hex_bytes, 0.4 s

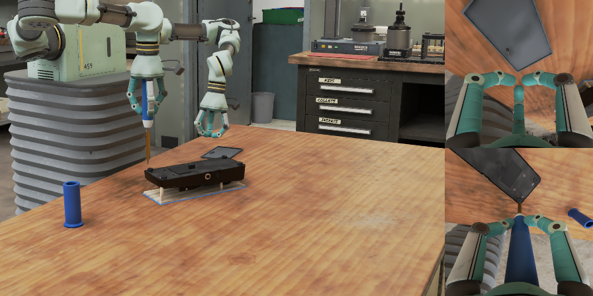R -197 341 1675, -2 100 0, -74 -1 -67, 22, tips 0 -17 146, 19 7 146, -16 12 146. L -41 509 2055, -14 98 -17, 90 5 -43, 12, tips 0 14 133, 12 -7 132, -12 -7 133. Base. Camera 576, 0 26 97, 100 0 0

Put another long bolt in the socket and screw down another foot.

800800800800800800F328008008008008008008008008008F97E495A81286970AEA4800800800800800800800800800800800800
